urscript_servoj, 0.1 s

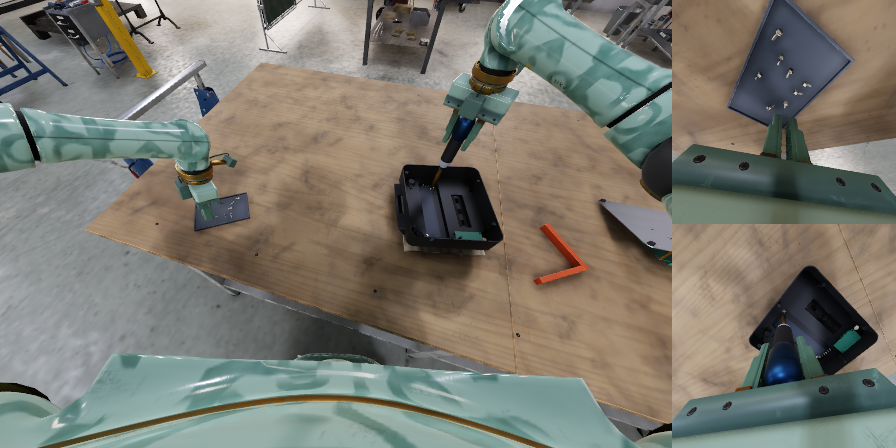R joints 93 33 -74 69 122 -123 -65, 613 -254 194, 0 0 -100, -62 -79 0, 35. L joints 104 46 -125 88 118 -89 -163, 488 362 38, -19 22 -96, -76 -65 0, 8. Torso joints 269. Base. Head 3 58. Camera 164 3 530, 53 2 -85, 5 -100 0
servoj([1.6280, 0.5826, -1.2868, 1.2084, 2.1366, -2.1528, -1.1350]) # right
rq_move(175) # right
servoj([1.8224, 0.8077, -2.1769, 1.5339, 2.0575, -1.5560, -2.8382]) # left
rq_move(237) # left
set_torso([0.269])
set_base([0.000, 0.000, 0.0000])
set_head([0.0462, 1.0107])

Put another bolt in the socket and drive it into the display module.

servoj([1.6180, 0.5859, -1.2855, 1.2138, 2.1271, -2.1451, -1.1386]) # right
rq_move(196) # right
rq_move(235) # left
set_base([0.000, 0.000, 0.0001])
